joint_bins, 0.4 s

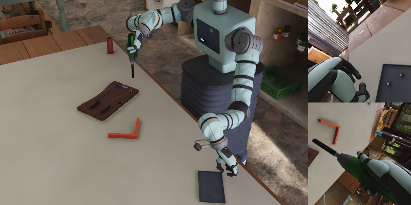R joints 78 38 -44 117 64 -107 14, 553 -49 323, 80 -38 -47, 34 93 -17, 0, tips 57 79 66, 17 28 69, 4 21 57. L joints 34 34 27 79 34 -142 129, 443 600 76, 1 0 -100, 36 -93 0, 4, tips 15 -27 90, 15 -52 92, 5 -36 62. Torso joints 207. Base. Camera 1070 1176 1003, -39 -70 -59, -87 48 0

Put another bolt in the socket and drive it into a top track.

128 131 130 139 134 118 137 0 128 128 128 128 128 128 128 128 128 124 123 136 143 130 118 128 14 128 128 128 128 128 128 128 128 128 128 179 144 129
